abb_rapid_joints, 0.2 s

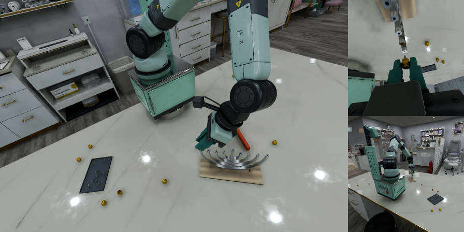R joints -29 51 -33 106 4 52 -48, 391 -74 913, -36 -38 -85, 73 -69 0, 17. Camera 637 -253 1330, -67 29 -68, 51 84 -15
MoveAbsJ [-29.1,50.7,-32.5,106.3,3.7,51.7,-47.6], vmax, fine, tool0;
g_MoveTo 17.3;

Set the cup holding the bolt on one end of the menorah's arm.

MoveAbsJ [-28.7,51.7,-32.0,106.2,4.0,50.8,-47.5], vmax, fine, tool0;
g_MoveTo 14.4;
